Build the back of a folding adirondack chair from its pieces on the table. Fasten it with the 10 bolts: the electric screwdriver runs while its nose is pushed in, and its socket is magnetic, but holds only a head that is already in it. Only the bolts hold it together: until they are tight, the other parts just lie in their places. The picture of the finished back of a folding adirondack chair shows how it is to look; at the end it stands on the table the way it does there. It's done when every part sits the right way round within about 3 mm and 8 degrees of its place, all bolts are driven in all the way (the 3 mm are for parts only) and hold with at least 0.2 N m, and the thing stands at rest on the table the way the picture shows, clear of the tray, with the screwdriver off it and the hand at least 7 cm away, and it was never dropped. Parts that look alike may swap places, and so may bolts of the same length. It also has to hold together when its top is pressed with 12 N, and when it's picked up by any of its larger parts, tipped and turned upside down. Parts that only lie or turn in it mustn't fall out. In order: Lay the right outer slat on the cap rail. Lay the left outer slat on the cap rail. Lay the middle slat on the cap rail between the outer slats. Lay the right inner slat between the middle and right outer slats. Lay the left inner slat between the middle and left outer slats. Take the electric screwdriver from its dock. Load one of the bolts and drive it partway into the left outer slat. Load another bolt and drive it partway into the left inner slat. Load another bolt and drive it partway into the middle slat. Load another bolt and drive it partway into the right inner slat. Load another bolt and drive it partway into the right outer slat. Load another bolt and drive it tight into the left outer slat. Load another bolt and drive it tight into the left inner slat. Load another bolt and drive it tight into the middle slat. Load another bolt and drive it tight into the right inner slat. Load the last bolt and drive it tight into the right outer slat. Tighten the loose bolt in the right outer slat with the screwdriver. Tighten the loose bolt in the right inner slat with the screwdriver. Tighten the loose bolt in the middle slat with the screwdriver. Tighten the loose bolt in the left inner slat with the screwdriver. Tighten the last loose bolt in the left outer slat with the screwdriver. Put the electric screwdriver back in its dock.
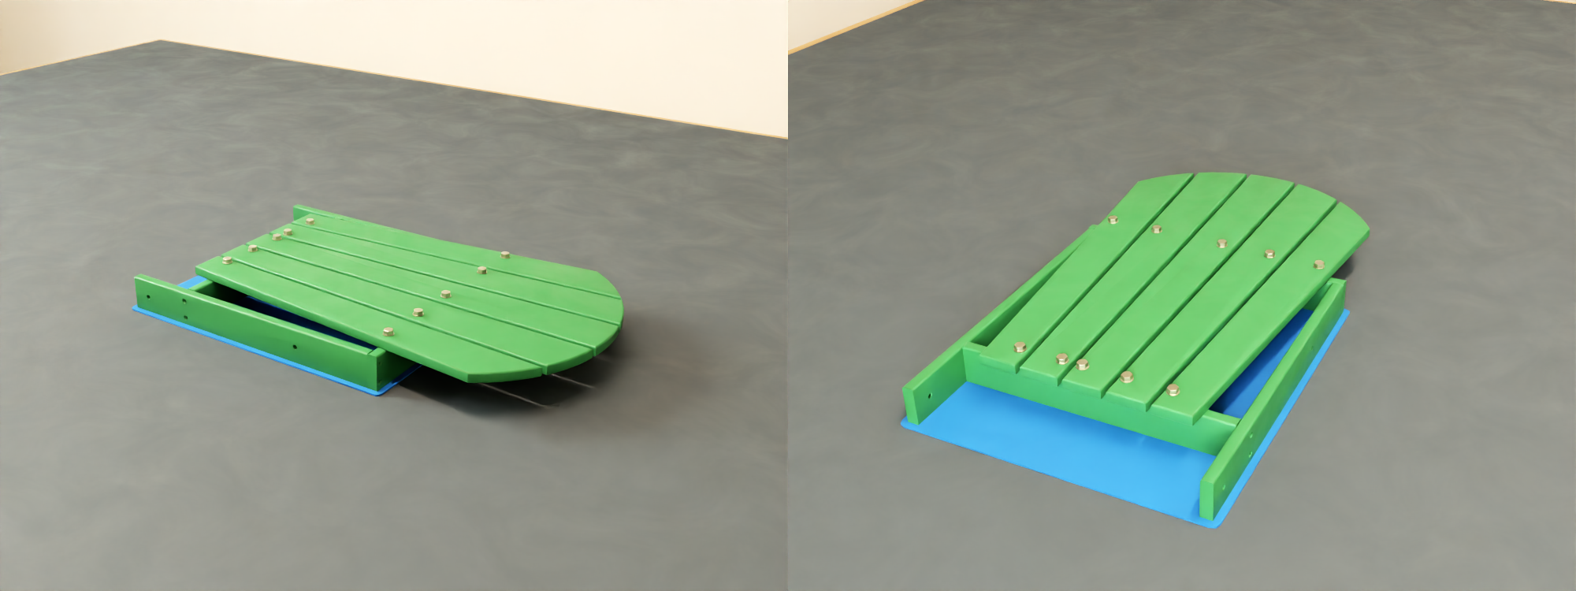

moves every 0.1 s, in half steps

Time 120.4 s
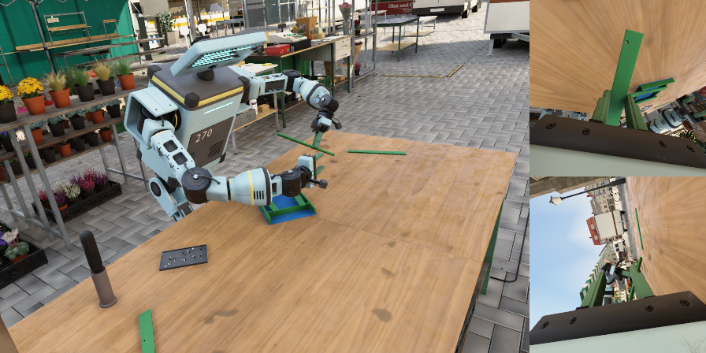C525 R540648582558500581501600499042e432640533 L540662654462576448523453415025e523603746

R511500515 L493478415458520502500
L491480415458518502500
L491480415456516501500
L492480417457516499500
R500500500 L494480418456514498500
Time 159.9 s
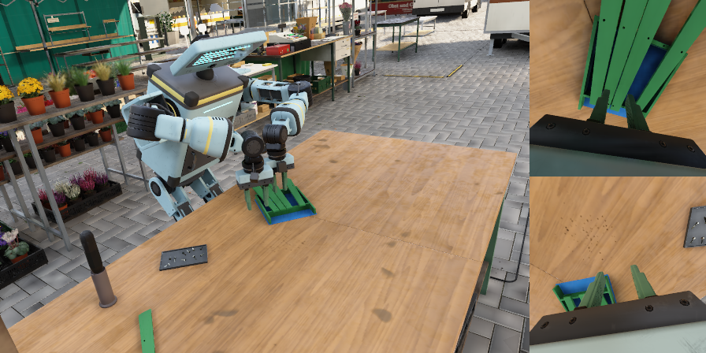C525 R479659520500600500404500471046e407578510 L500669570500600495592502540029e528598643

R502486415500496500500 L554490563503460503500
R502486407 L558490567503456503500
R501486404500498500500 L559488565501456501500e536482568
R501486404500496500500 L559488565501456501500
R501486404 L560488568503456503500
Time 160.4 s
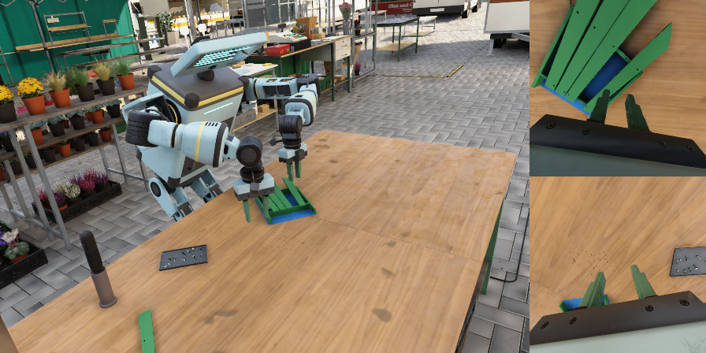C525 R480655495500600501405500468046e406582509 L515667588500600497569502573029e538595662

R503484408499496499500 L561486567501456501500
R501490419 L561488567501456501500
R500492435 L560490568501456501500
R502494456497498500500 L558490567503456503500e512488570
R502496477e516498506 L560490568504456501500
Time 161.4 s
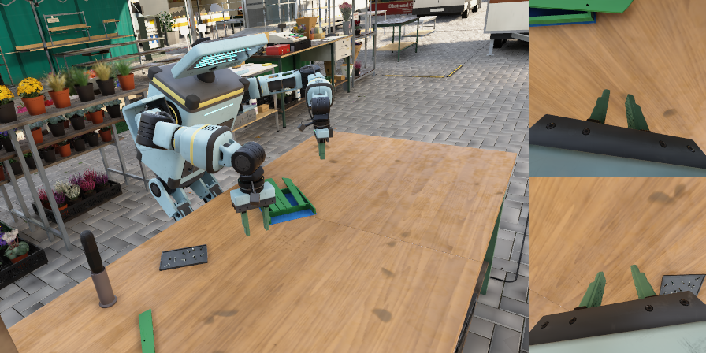C525 R480653475500600500406500465046e413585511 L546661622499600500497500600029e543592698

L516490515500488500500
L505498507e499492504
L501500501
hold
hold
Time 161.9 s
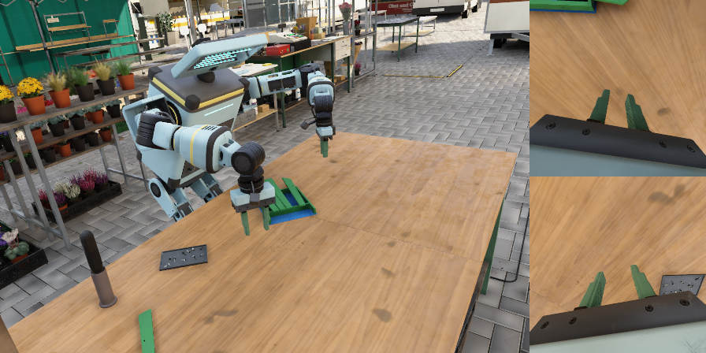C525 R480652475500600500406500465046e413585511 L548660624499600500492500600029e543591700

hold
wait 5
B500497500
B500493500
B500490500
B500487500
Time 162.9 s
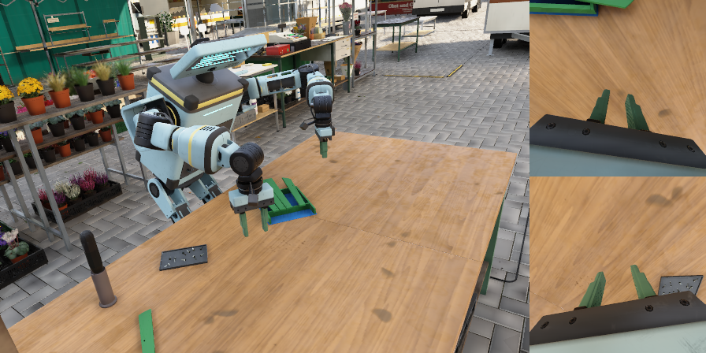C525 R479652473500600499406500465046e412585509 L547660623499600500492500600029e541591698

B500484500
B500481500
B500478500
B500475500
B500473499
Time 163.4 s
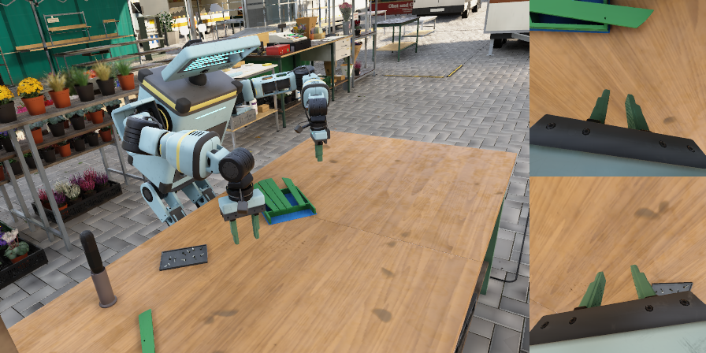C525 R473652464500600500406500465046e405585500 L540660614499600500492500600029e535591689

B500471499
B500469500
B500466500
B500465500
B500464500
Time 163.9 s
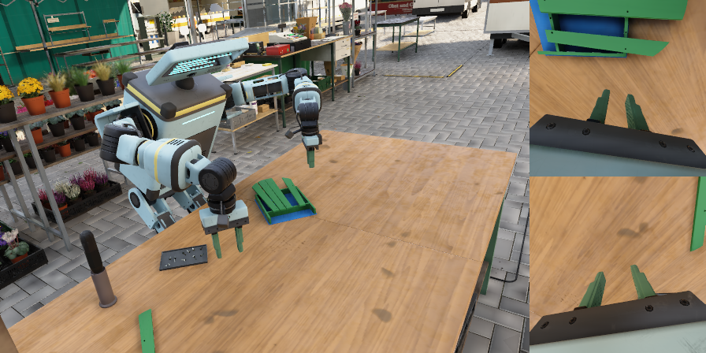C525 R462652449500600500406500465046e395585486 L530660599499600500492500600029e525591675

B500463500
B500462499
B500461499
B500461500
B500461500
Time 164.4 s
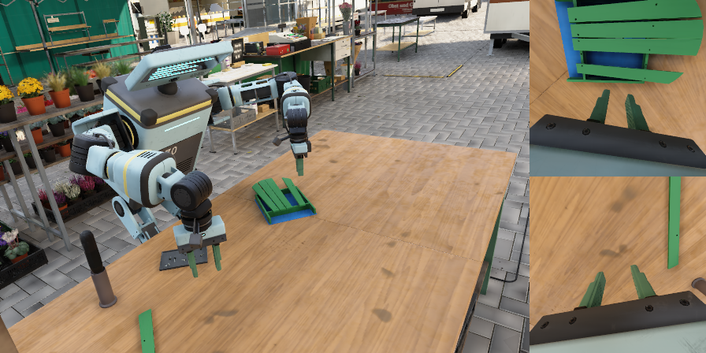C525 R450652432500600500406500465046e383585469 L518660582499600500492500600029e513591658

B500461500
B501461500
B501463500
B500464499
B500465499
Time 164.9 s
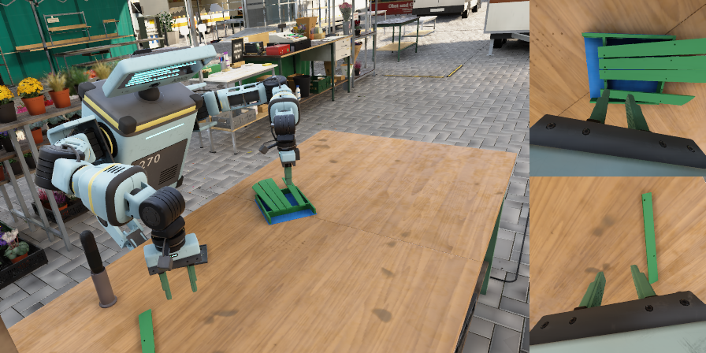C525 R438652415500600500406500466046e370585452 L506660565499600500493500600029e501591641

B500467500
B500469500
B500471500
B500473500
B500476500
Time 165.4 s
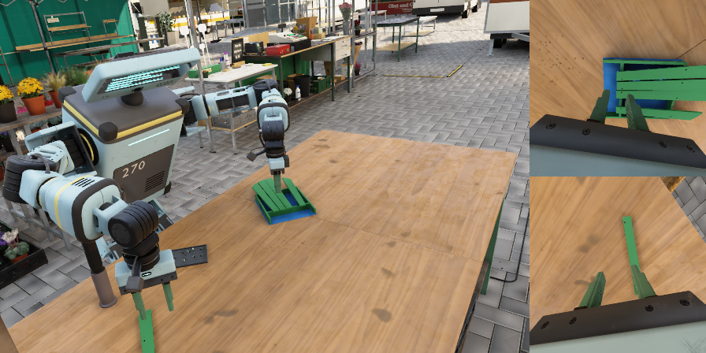C525 R428652402500600500406500466046e361585438 L496660551499600500493500600029e491591627

B500479500
B500481500
B500484500
B500487499
B500491499
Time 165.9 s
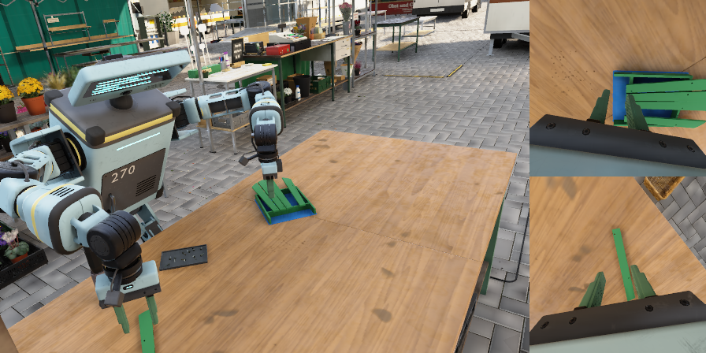C525 R422652394500600500406500466046e355585430 L491660544500600500493500600029e486591619

B500494500
hold
hold
hold
hold
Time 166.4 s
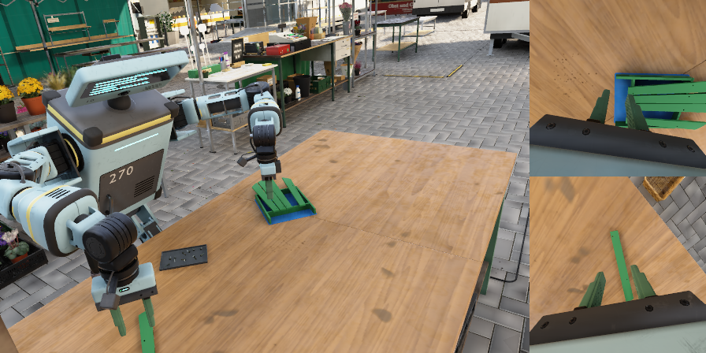C525 R421652393500600500406500466046e354585429 L489660542499600500493500600029e485591618

hold
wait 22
R500502500
R500510500
R500522500
R501540499
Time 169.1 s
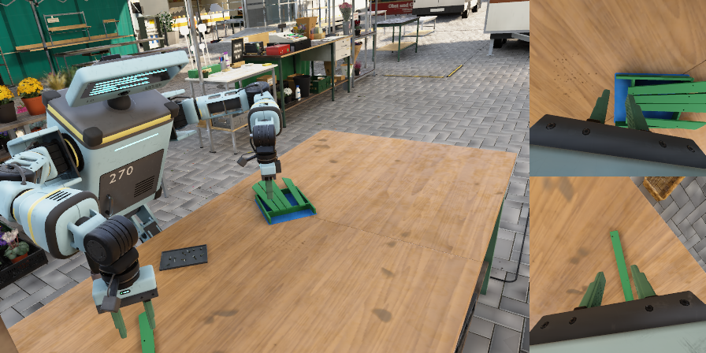C525 R421654393500600500406500466046e354586429 L489660542499600500493500600029e485591618

R501556499
R503572500
R503576500
R503574497
R503564497500500500500
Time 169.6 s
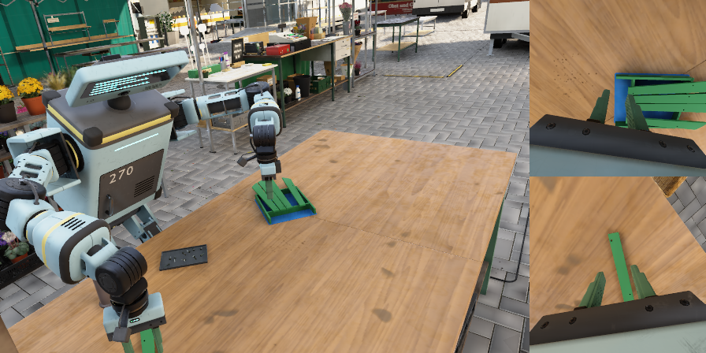C525 R422673392500600500406500466046e358595429 L489660542499600500493500600029e485591618

R501550499
R500536500
R500522500
R500512500
R500504500
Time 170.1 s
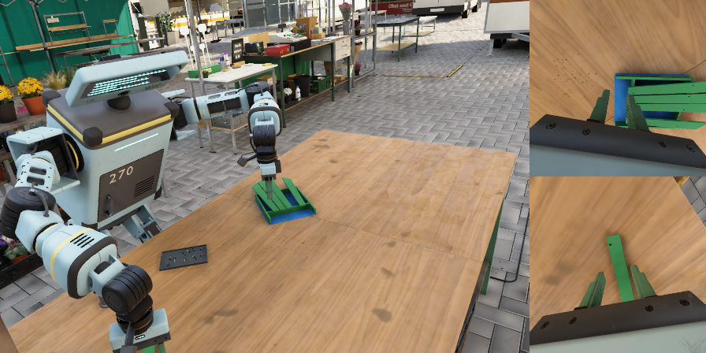C525 R422682392500600500406500466046e360601430 L489660542499600500493500600029e485591618

hold
hold
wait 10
R497502503
R492502515
R487502526
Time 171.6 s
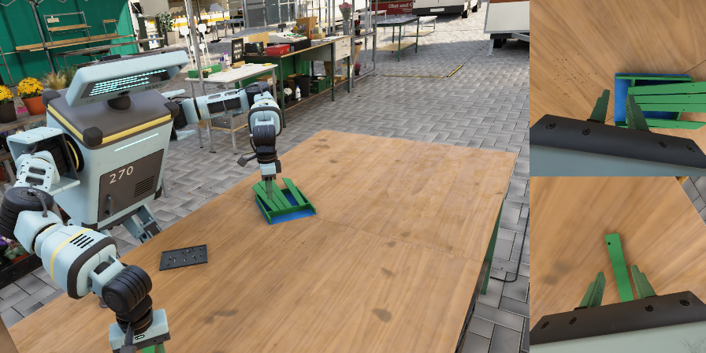C525 R421682393500600500406500466046e358600429 L489660542499600500493500600029e485591618

R482502538
R479510538
R486520525e487494496
R496524510503500500500
R500520503
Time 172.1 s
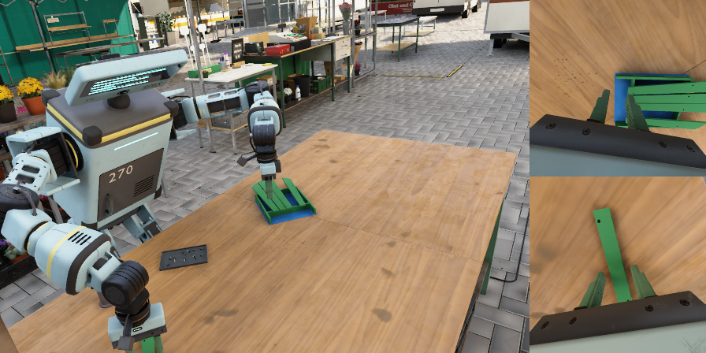C525 R417685401500600500406500466046e353598428 L489660542500600500493500600029e485590618

R500514500
R500506500
hold
R500500500
R500500500500500500460
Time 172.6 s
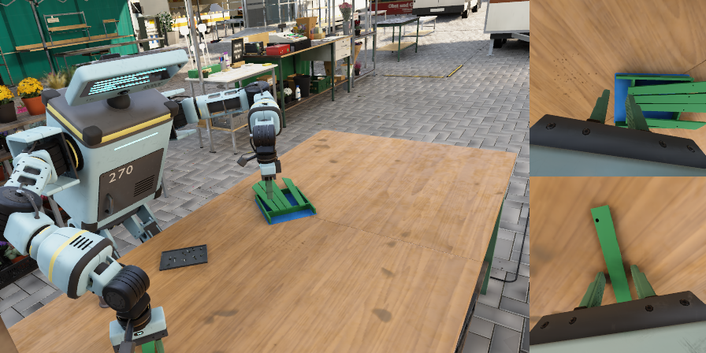C525 R417687401500600501406500466046e353599428 L489660542499600500493500600029e485590618

R500500500500500500460
R500500500500500500460
hold
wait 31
L500500500500500500514
R500496500 L498500496499496501500
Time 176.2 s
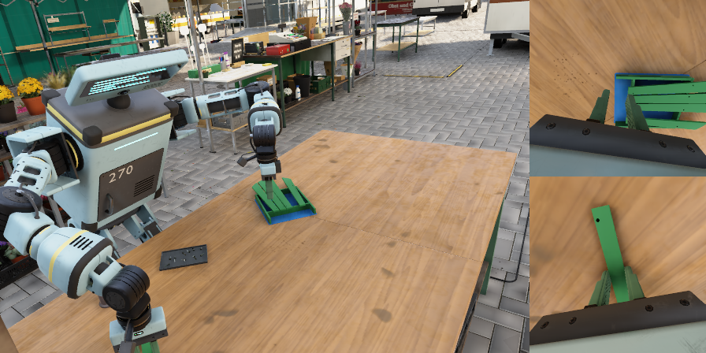C525 R417687401500600501406500466026e353599428 L489660542499600500493500600036e485590618

R500492500 L495500490494492503500
R500482500 L492500479489482509500
R500474500 L487500469484472515500
R501466499 L482498460480462519500
R501460499 L479496451479456524500
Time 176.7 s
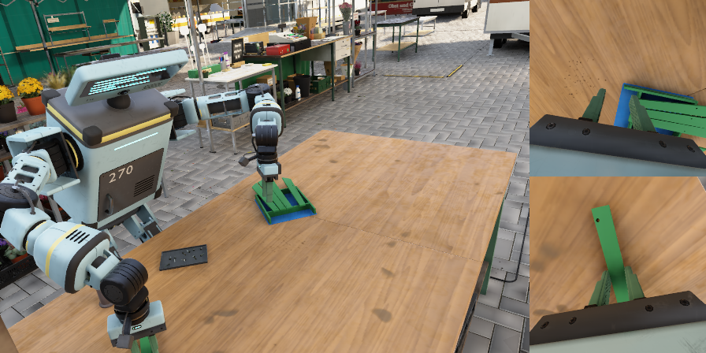C525 R417682400500600501406500466026e352596427 L487660535490599487471509595043e485593618

R502458504501500499500 L479498449479454529500
R503458508504498498500 L479498449480454531500
R510464522511494494500 L478496450480456534500
R517468537518490486500 L479494449482458535500
R521474554523488480500 L479494449485458538500
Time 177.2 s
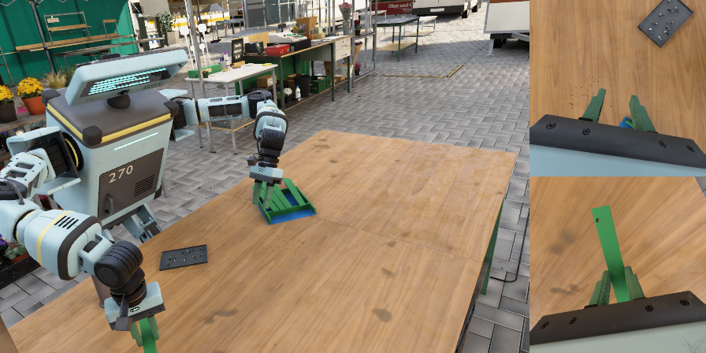C525 R419672405505600508408508462026e348592427 L481659521473589463432510572043e485599618

R526474567529484477500 L478494447485460540500
R529478572531482474500 L478494450488462543500e501524493
R532476572531482472500e478514494 L479494451489462544500
R530476571530484470500 L479494451491466546500e499532489
R532472572528484469500 L479490451491468549500
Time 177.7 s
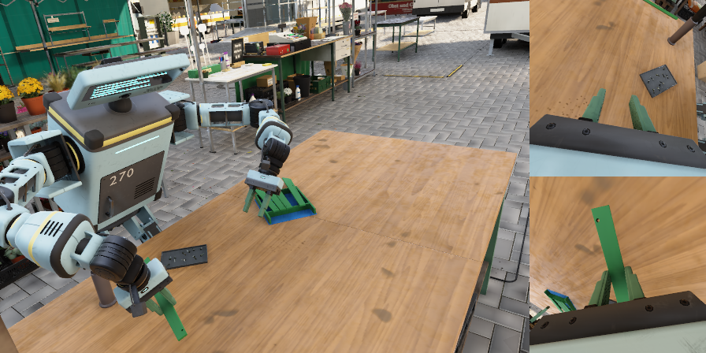C525 R427665424525590536420541455026e342595425 L475658508457569442412482544043e486608615

R530472571530486467500 L483488450491470549500
R526480572530486467500 L481500453494472551500
R528474571528486466500 L481492453496474553500
R526474570525488466500 L482492454496478553500
R527472568525488466500 L483492453497480554500
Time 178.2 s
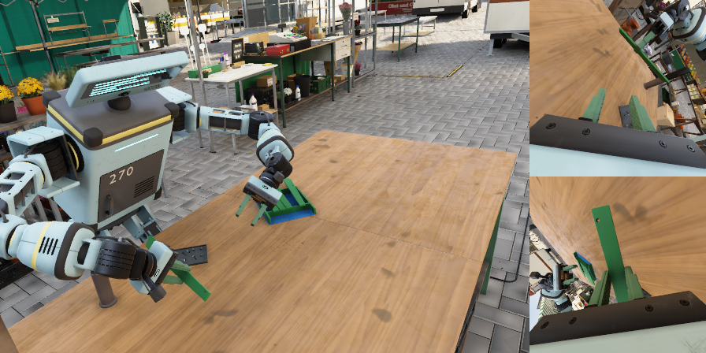C525 R435658444543566561444573461026e338603424 L470655494447542427422442523043e484619610

R527472568525490463500 L482492454497482557500
R527472568525490463500 L482492454497486557500
R526470567525492463500 L482492454497490557500
R526472561522494466500 L481490456499492558500
R521476554520494469500 L481490456499494558500
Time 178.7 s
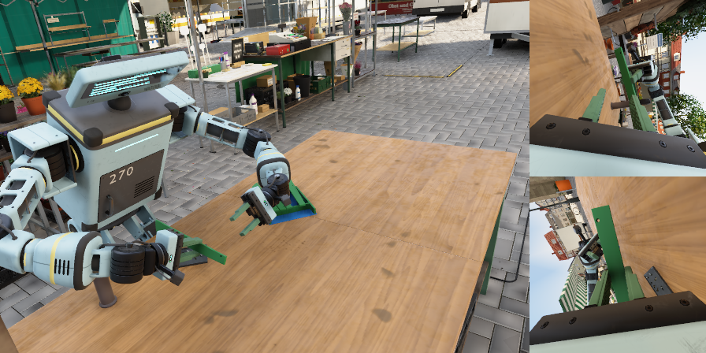C525 R442650462554534577475594476026e337615426 L465652482442511419461409516043e478633600

R515482540516496477500 L482490457500498557500
R510490525511498485500 L482490457500502557500
R505494513505500491500 L481490456500502548500
L479490457499502537500e471518449
L481490461498502526500
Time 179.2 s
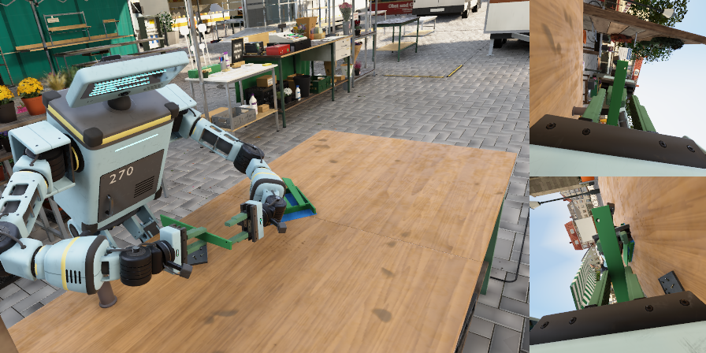C525 R445647468557520580489598483026e338620427 L460649470443483420507402516043e470643587

L480492468499502513500
L483498477
L491494486
L495498493
hold
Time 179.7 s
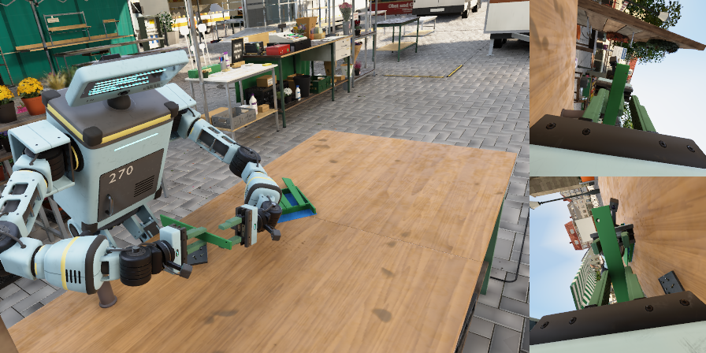C525 R445647468556520580488598483026e338620427 L456648464443479421512402517043e467643581

hold
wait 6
L499500499
L498500496
L494498492
L491498489
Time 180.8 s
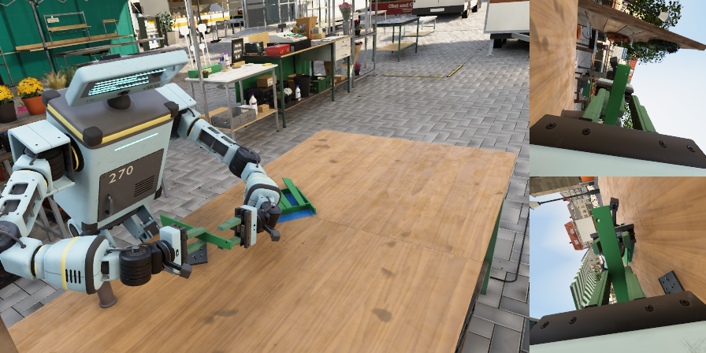C525 R445647468556520580488598483026e338620427 L456648463443479420512402517043e467643580

L489498488
L489498488
L492498490
L495498493
hold
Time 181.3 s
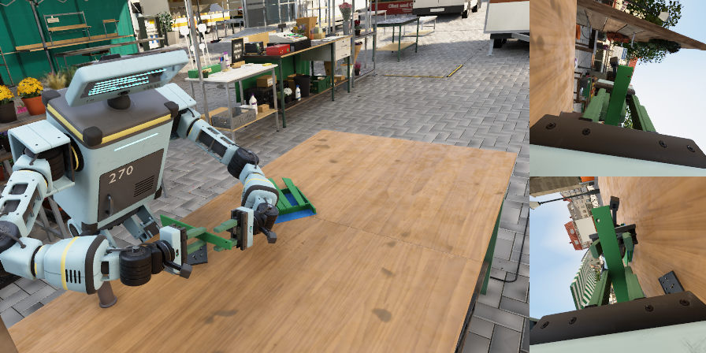C525 R445647468556520580488598483026e338620427 L453647461443479421512402517043e466643578

L499500499
L499500499500500500460
L500500500500500500460
L500500500500500500460
L500500500500500500471
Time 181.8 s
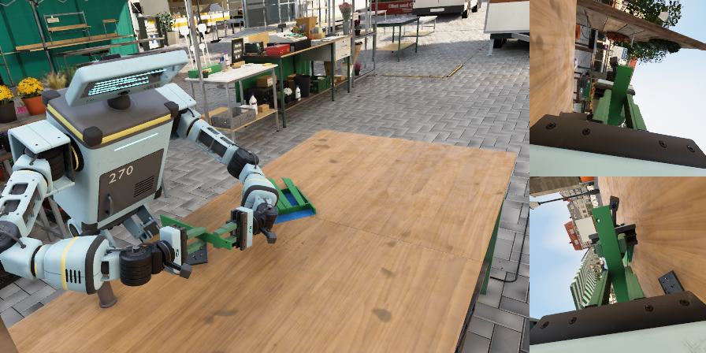C525 R445648468556520580488598483026e338620427 L453647460443479421512402517024e466643578

hold
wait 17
R500500500500500500523
hold
hold
hold
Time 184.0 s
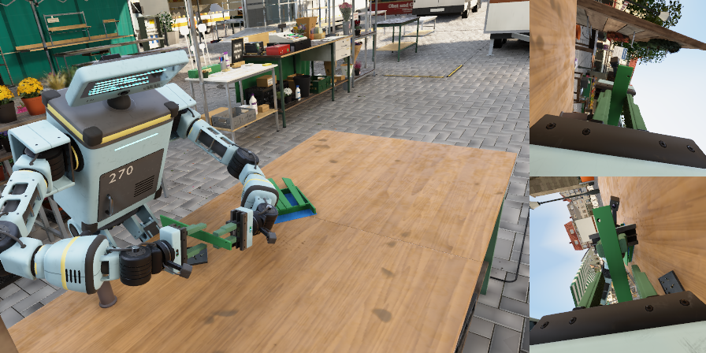C525 R445647468556520580488598483049e338620427 L453648460443479421512402517024e466643577

R500500500
R498498496
R492498490
R483496480
R477494471499500501500
R476498467490500508500 L502500504
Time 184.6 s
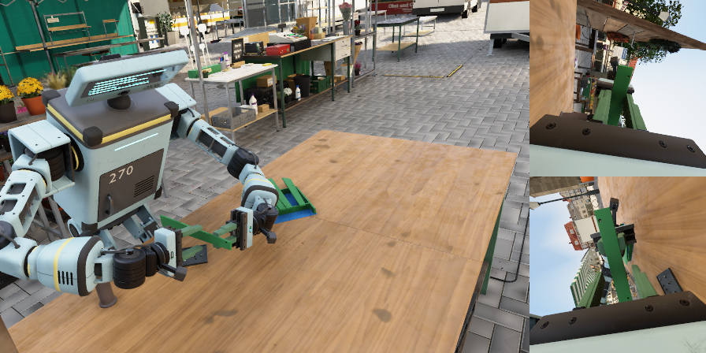C525 R442647464556521580488598483049e335619426 L453647460443479421512402517024e466643577

R474504469481500512500 L506502508
R475512474471500520500 L514502523504498496500
R473518479463500526500 L520500537509498487500
R474522481456500530500 L530498557514498478500
R474524481454500533500e507434495 L535498569518500471500
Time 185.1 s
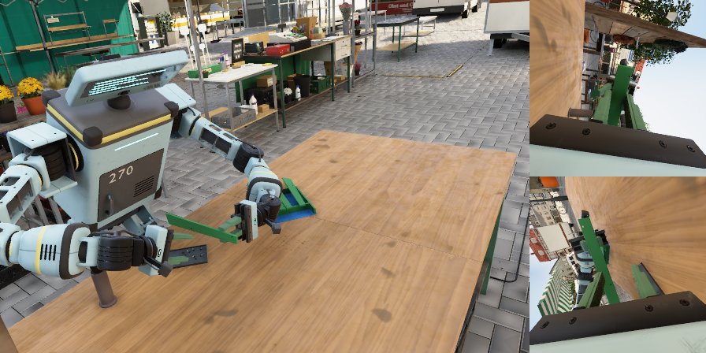C525 R435650457549553569469585457049e332607424 L457648468443490419502401511024e472639587

R472524480454500533500 L539500579522502466500
R471522479454498533500 L542502581525502463500
R471522479454498533500 L542504584526502462500e542410573
R472518477454500533500 L541504583525504461500
R470518476454500533500e537448509 L542508584526506462500
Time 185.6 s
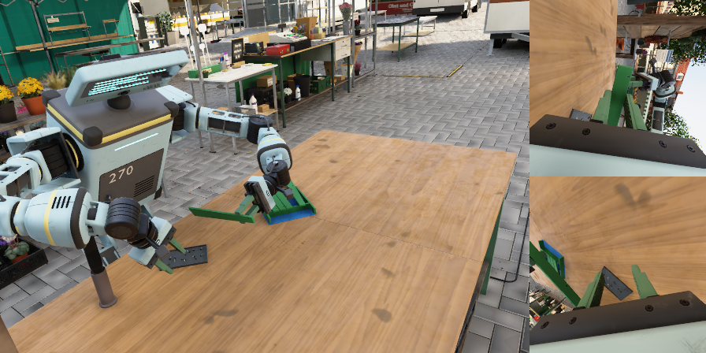C525 R427656451526589537449546427049e337592425 L469648491445528421468406489024e484618608

R470516476454500533500 L543510587525508463500e511422553
R475514480458500529500e545458513 L545512587525510463500
R474518484465500527500 L543524590529510465500e504446547
R488498486474500517500e532470513 L547504585527510465500
R485510492485500513500 L541524589530512467500
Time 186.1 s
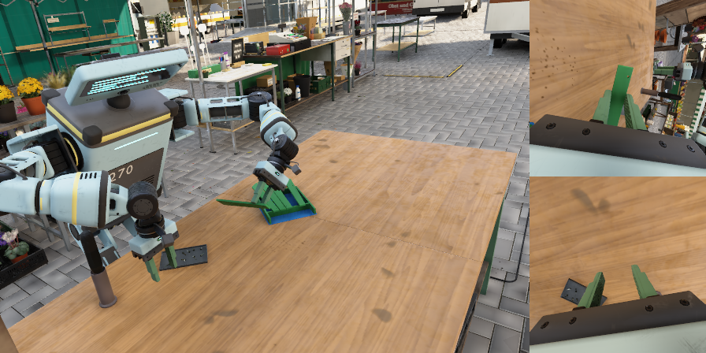C525 R420661446502600504442504419049e347584427 L480654515455563437438427472024e485600622

L545508584527512465500
R497504500 L543520587528514466500
L545522587530514467500e491466527
L547524588530516467500
L547526588531516469500
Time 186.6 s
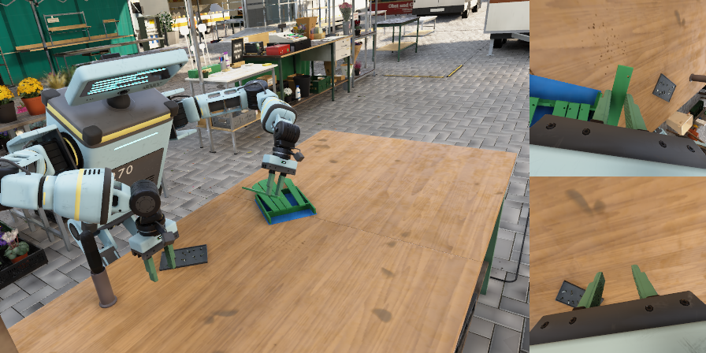C525 R420660445500600500442501418049e348582428 L493658539473588461415459467024e483591631

L546528590532516470500
L545528587532516470500e494482513
L545532587533518473500
L541536577529516477500
L533540562525512482500
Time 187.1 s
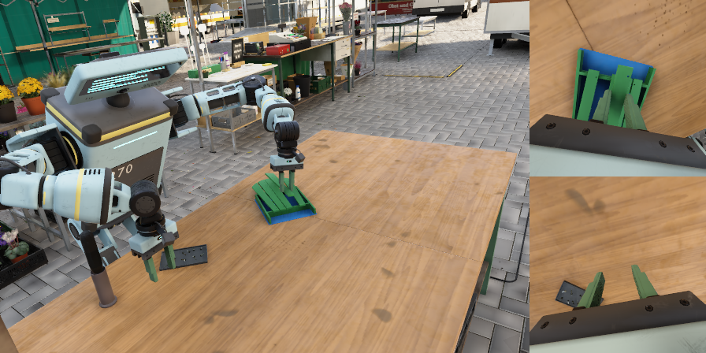C525 R420660446500600501442501418049e348581428 L505667563493599491404491473024e481588635

L522538541518508486500e500520503
L512534522510506492500
L505526510
L503512503
L500508500
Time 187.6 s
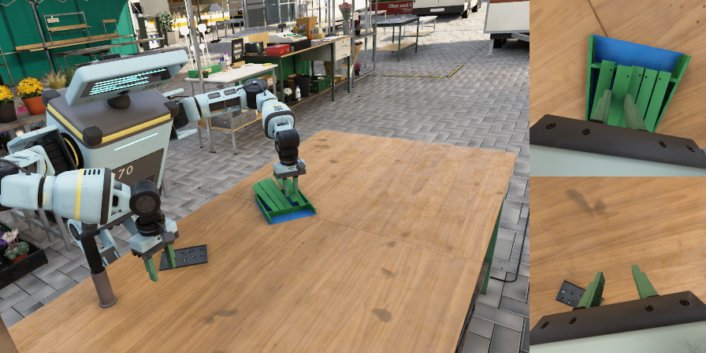C525 R420660446500600501442501418049e348582428 L508675569500600499403500477024e481592636

hold
L499500499
hold
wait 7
L500502500
L501504501496498499500
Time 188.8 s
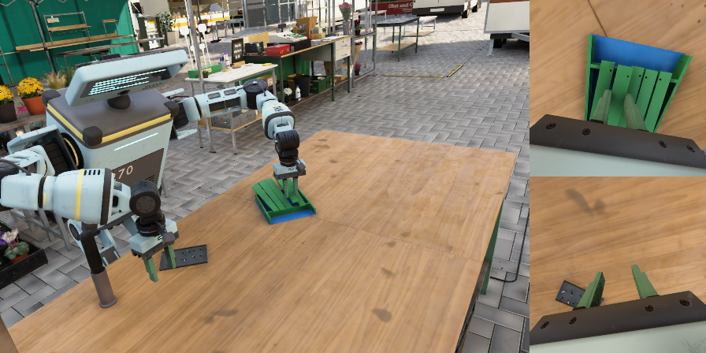C525 R420660446500600501442501418049e348582428 L508676569500600499403500477024e481592636

L501508501494498497500
L500512503494500497500
L501512501496500499500
L500510500
L500508500
